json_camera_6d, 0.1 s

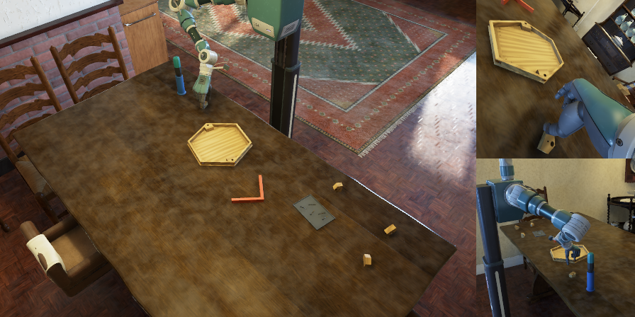R -162 -283 1898, 2 69 72, -33 69 -65, 39, tips 15 10 124, 15 84 125, 6 43 72, -10 40 64, -21 39 57. Base. Camera 2011, -2 -69 -72
{"arm": {"position": [-0.162, -0.283, 1.898], "rotation": [0.943, 0.225, -0.246, -0.332, 0.687, -0.647], "gripper": 0.039, "thumb": [0.015, 0.010, 0.124], "index": [0.015, 0.084, 0.125], "middle": [0.006, 0.043, 0.072], "ring": [-0.010, 0.040, 0.064], "little": [-0.021, 0.039, 0.057]}, "base": [0.000, 0.000, 0.000]}

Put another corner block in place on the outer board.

{"arm": {"position": [-0.171, -0.304, 1.934], "rotation": [0.928, 0.260, -0.269, -0.373, 0.674, -0.638], "gripper": 0.036, "thumb": [0.015, 0.012, 0.124], "index": [0.015, 0.083, 0.125], "middle": [0.006, 0.043, 0.074], "ring": [-0.010, 0.040, 0.065], "little": [-0.021, 0.039, 0.059]}, "base": [0.000, 0.000, 0.000]}
